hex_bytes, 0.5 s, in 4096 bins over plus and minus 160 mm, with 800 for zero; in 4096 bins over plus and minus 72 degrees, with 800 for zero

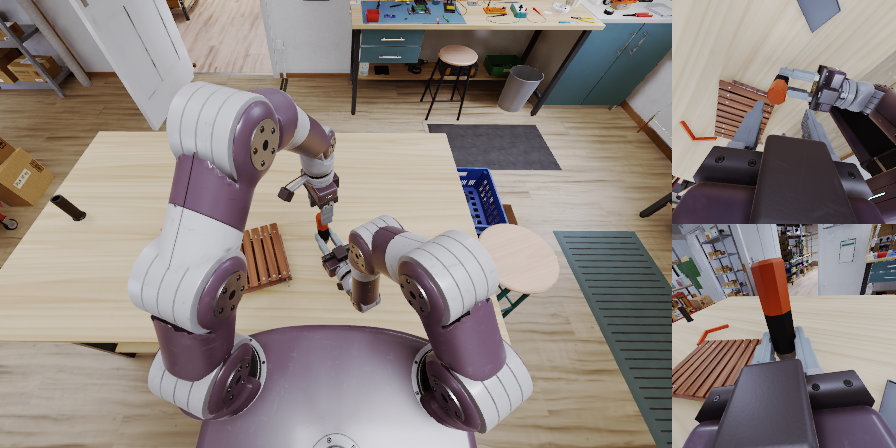R -35 730 441, -49 7 87, 87 0 49, 31. L -39 594 435, 0 100 -1, 49 -1 -87, 56. Base. Camera 1684, 0 83 55, 100 0 0

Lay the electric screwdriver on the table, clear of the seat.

63B8099997F546B7FEC5F3AF78C775800800800686800800800
